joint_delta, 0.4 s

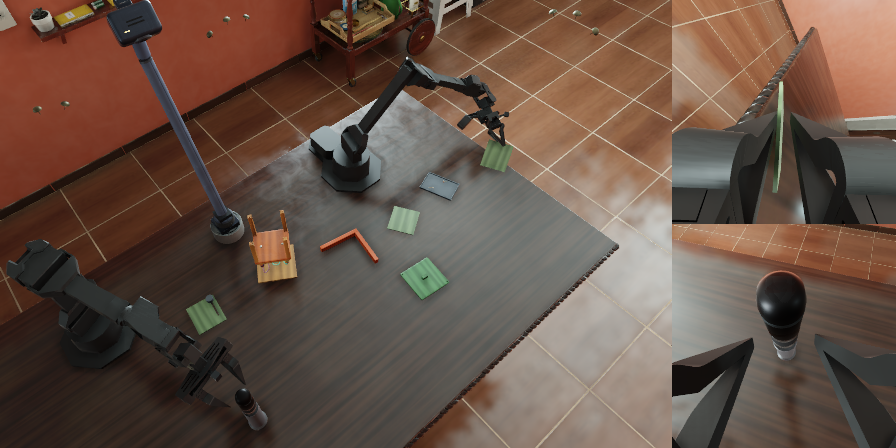R joints 24 4 100 -4 37 6, 519 -270 194, 59 23 -77, 35 -94 0, 56. L joints -76 41 80 63 76 -54, 349 908 58, 83 -23 -50, 32 -54 78, 12. Camera 941 -272 1317, -46 34 -82, 63 77 -3

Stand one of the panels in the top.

L500498503502499502496
